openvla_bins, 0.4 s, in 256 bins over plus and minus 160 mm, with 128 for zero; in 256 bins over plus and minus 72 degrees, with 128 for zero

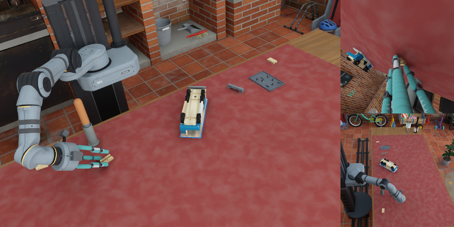R -268 176 1239, 63 14 77, -40 91 16, 41. Base. Camera 906, -13 -77 -63

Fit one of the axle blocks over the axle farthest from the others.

128 129 128 128 128 128 51 128 128 128
